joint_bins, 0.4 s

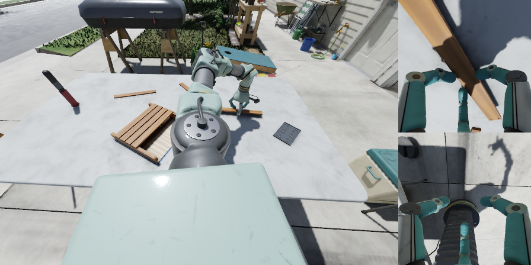R joints 93 11 -100 48 -113 102 -49, 649 -111 891, 0 0 -100, -59 -81 0, 66, tips 0 -41 143, 36 21 143, -35 21 143. L joints 86 85 -112 66 -101 78 -147, 333 702 779, 0 0 -100, -23 -97 0, 36, tips 0 30 133, 19 -15 131, -19 -15 131. Torso joints 316. Base. Head 85 51. Camera 33 79 1346, 5 63 -77, 100 -9 0

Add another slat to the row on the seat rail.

128 128 128 127 128 128 128 118 128 128 128 128 128 128 128 128 128 132 130 130 130 122 135 127 38 128 128 128 128 128 128 128 128 128 128 128 128 128 128 128
